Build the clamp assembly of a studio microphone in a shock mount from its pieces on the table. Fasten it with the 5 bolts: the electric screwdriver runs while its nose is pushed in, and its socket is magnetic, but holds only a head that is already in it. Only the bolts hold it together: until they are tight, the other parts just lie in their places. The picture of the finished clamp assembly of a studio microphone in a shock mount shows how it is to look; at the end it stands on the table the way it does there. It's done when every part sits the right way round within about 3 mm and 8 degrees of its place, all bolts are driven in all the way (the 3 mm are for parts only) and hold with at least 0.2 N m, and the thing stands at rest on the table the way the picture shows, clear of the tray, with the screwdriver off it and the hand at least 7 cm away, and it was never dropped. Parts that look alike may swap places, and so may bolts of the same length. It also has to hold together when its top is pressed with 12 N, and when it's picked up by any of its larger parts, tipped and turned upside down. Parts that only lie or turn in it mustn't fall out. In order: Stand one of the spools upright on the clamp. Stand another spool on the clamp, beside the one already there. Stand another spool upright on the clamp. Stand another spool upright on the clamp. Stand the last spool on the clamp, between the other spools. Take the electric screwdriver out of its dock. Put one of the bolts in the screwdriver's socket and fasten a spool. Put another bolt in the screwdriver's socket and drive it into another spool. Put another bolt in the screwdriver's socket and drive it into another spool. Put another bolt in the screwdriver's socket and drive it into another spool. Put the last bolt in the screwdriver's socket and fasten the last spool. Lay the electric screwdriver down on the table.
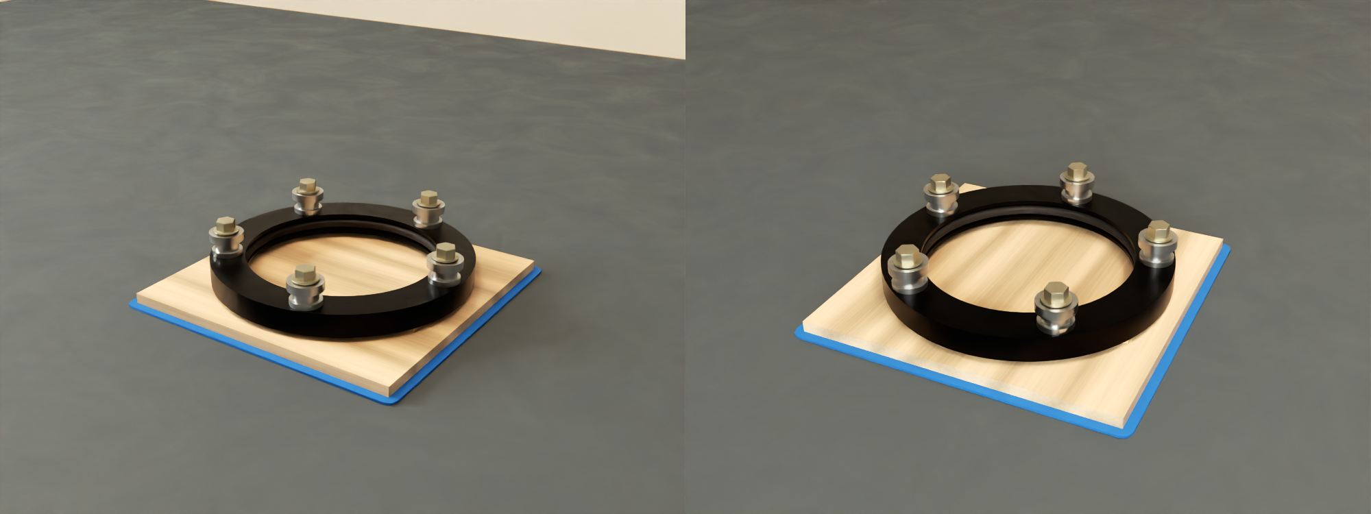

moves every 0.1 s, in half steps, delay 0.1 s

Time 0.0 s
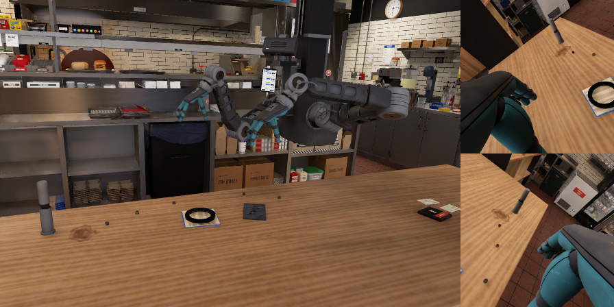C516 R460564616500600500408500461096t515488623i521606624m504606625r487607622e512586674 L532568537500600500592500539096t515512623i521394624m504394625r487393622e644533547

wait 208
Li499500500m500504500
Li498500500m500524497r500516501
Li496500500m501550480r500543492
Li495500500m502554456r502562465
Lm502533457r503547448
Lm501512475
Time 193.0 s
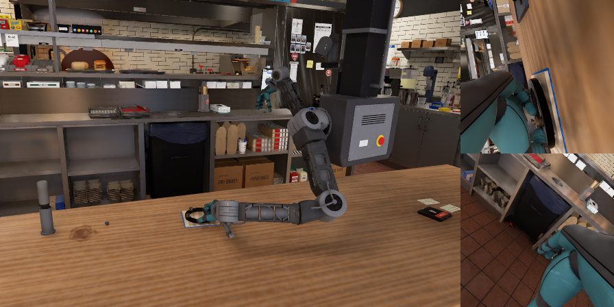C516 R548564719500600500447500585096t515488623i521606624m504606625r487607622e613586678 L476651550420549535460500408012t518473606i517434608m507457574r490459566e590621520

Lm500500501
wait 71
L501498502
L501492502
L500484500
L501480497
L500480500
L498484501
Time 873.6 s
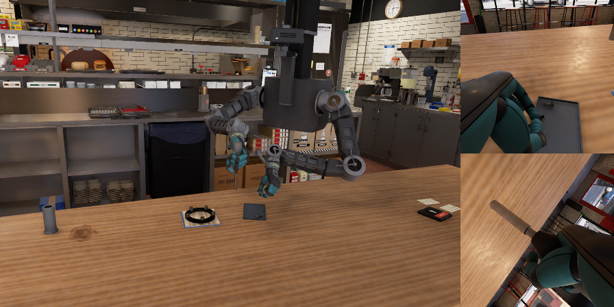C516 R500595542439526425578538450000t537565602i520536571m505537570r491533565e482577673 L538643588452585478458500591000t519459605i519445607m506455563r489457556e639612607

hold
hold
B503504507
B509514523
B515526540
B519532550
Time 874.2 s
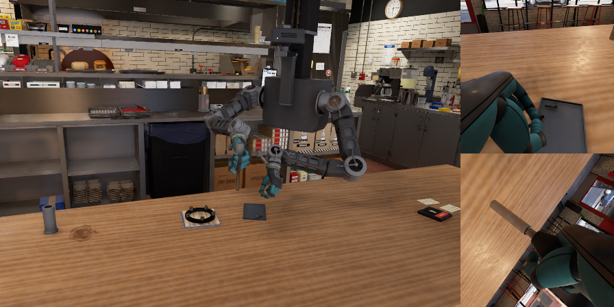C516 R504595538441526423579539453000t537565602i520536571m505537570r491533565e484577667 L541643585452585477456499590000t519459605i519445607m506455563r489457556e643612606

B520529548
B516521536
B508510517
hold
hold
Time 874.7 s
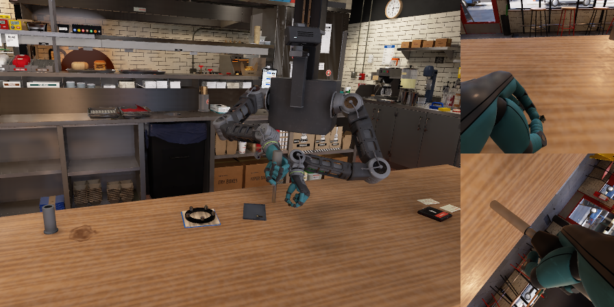C516 R536594511453526416585538464000t537565602i520536571m505537570r491533565e496577638 L566643563456585470443500582000t519459605i519445607m506455563r489457556e662612600

hold
hold
hold
hold
hold
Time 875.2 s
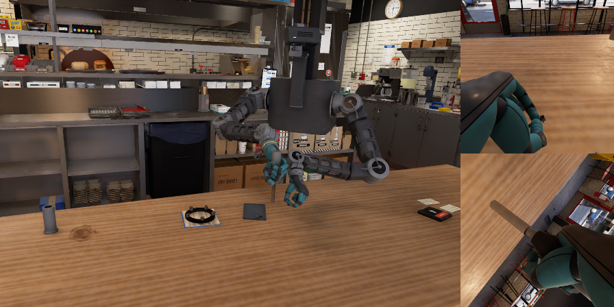C516 R535594512453526416585538464000t537565602i520536571m505537570r491533565e495577639 L565643565456585470443500582000t519459605i519445607m506455563r489457556e661612601

hold
hold
hold
hold
R495498504 L499498494499502503500
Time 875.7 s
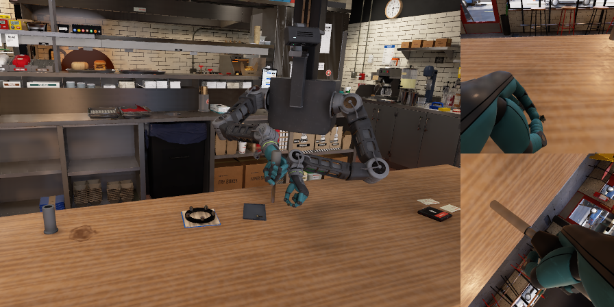C516 R535595512453526416585538464000t537565602i520536571m505537570r491533565e495577639 L565643565456585470443500582000t519459605i519445607m506455563r489457556e661612601

R486498511 L501494484498502505500
R468498526 L504488467496506511500
R450496544 L503480452495510518500
R436496551 L500476440494514525500
R432496548502500499500i502509484 L492476433492516530500e545470487
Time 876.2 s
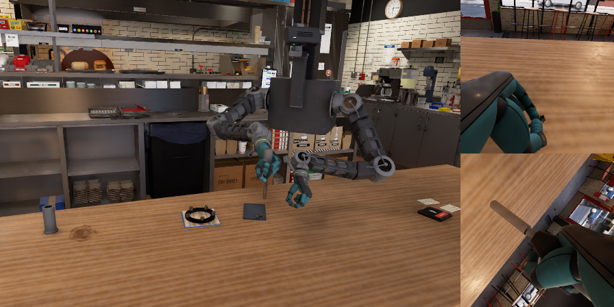C516 R526594520453526416585538464000t537565602i520536571m505537570r491533565e488578644 L565639556446579470448497586000t519459605i519445607m506455563r489457556e666610599

R442496541 L486478434492516530500
R461494530 L480478441492516530500
R477496518 L477478449491516531500i504516488
L475482457492516533500
L473486462492516533500e508496498
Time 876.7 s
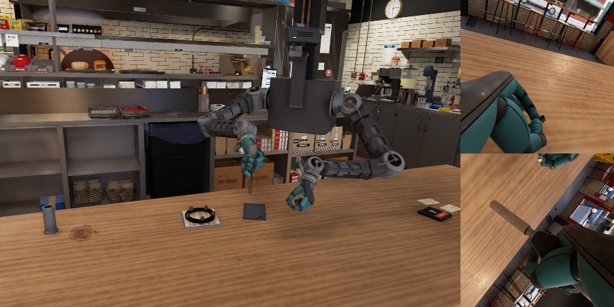C516 R515593529453526416585538464000t537565602i520536571m505537570r491533565e477578655 L559633541422558476464490593000t519459605i519445607m506455563r489457556e675604597

R502498499 L470486466492516533500
L466488472491516531500
L463490483492518530500
L460494491493518532500
L456494492493516532500e458546538
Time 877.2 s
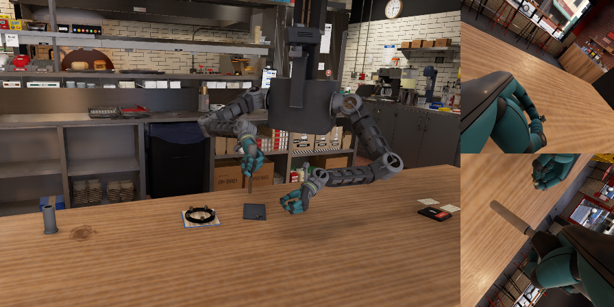C516 R515593528453527416585538464000t537565602i520536571m505537570r491533565e476578655 L548628534405527488485489598000t519459605i519445607m506455563r489457556e672608599

L451496495492516530500
L447496501491516531500e429558555
L444498507492516533500
L442502517493516532500
L439502525494514529500
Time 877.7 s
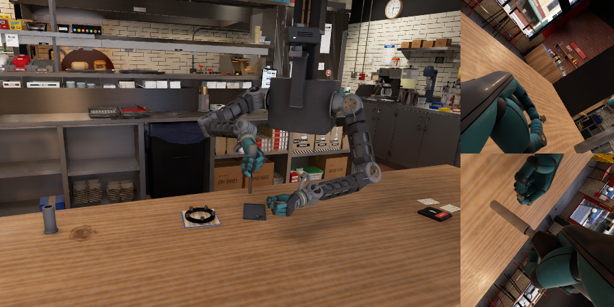C516 R515593528453527416585538464000t537565602i520536571m505537570r491533565e477578655 L534626535400501501501494600000t519459605i519446607m506455563r489457556e657619610

R500498500r499508480 L439502530493512526500
L448502530494510521500
L466502521496508515500
L483500511497504508500
Ri501509483
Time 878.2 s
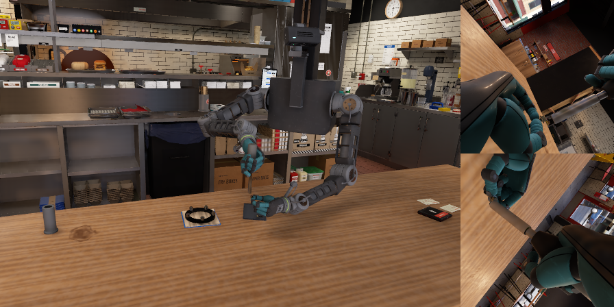C516 R515593529453527416585538464000t537565602i520536571m505537570r490533565e477578655 L522626542402481512512500599000t519459605i519446607m506455563r489457556e636625621

hold
hold
Rt496509495
hold
hold
hold
Rr500509480
hold
hold
hold
hold
hold
Rt497509494
hold
hold
Rt497509494
hold
hold
hold
Rt497509495
Ri502509484
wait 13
Lt501484490
hold
hold
Ri502509483
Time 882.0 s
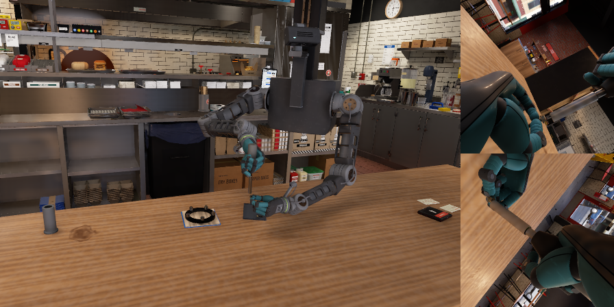C516 R515593528453527416585538464000t537565602i520536571m505537570r491533565e476578655 L521626542403481512512500599000t518459605i519446607m506455563r489457556e635625621

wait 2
R500500500502504499500
R498500501502510499500t497509494
R499500503502518499500
R497500504500524500500
R495500503500528500500
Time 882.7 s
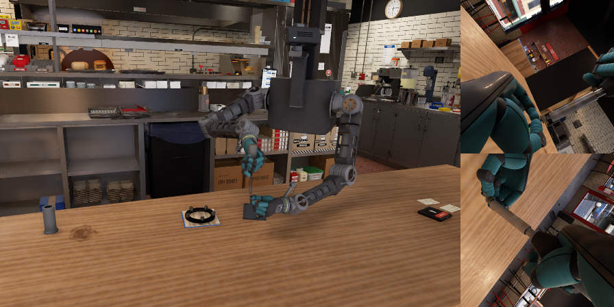C516 R515594529447527420583538458000t537565602i520536571m505537570r491533565e478580654 L521626542403481512512500599000t518459605i519446607m506455563r489457556e635625621

R495502504502528499500
R494502505502528499500r501509481
R494502505500528500500i501509483
R495500504500522500500
R499500503500514500500
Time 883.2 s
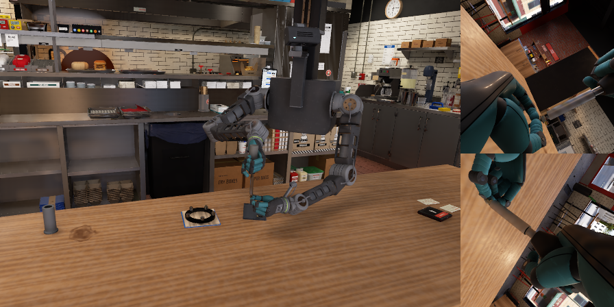C516 R512594531428527436569538438000t537565602i520536571m505537570r491533565e484583651 L521626542403481512512500599000t518459605i519446607m506455563r489457556e635625621

hold
R500500500502502499500
hold
R500498500
hold
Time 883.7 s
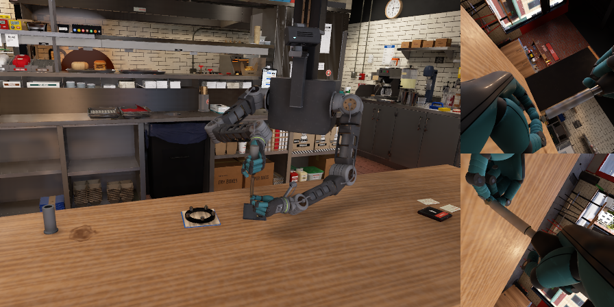C516 R512594531424527441565538434000t537565602i520536571m505537570r491533565e486584649 L521626542403481512512500599000t518459605i519446607m506455563r489457556e635625621

hold
Lt502484489
Rr500509480
hold
Li504516489
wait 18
Rm502506480
hold
hold
hold
hold
Ri502509484
hold
hold
R500500500
R498502501
hold
R498502501
hold
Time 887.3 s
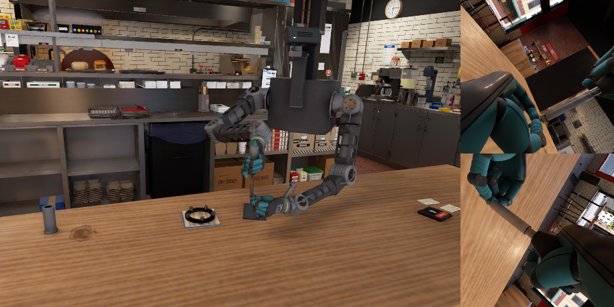C516 R512595532424527441565538434000t537565602i520536571m506537570r491533565e486584650 L521626542403481512512500599000t518459605i519446607m506455563r489457556e635625621

R500502500m501506480
R500502500
R500502500
R500502500
R502502499
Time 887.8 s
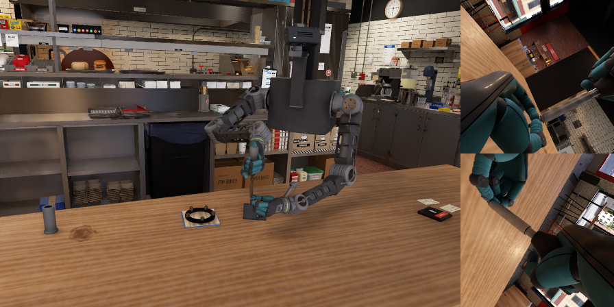C516 R512596532424527441565538434000t537565602i520536571m505537570r491533565e486584650 L521626542403481512512500599000t518459605i519446607m506455563r489457556e635625621

R502502499
R502502499
R500498500 L500498500
hold
hold
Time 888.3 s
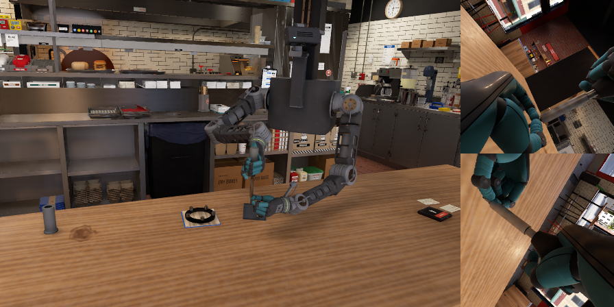C516 R512596532424527441565538434000t537565602i520536571m505537570r491533565e486585650 L521626542402481512512500599000t518459605i519446607m506455563r489457556e635625621

Ri501509483
hold
hold
Rt497509495
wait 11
Lt502486491i503514491
Lt500494497i501506497
Lt500501500i500499500
Rr499508481 Lt500503500i500497500
Lt500505501i499495500
Lt500507500i499494500m500501504r500501504
L499502498m500502507r501502506
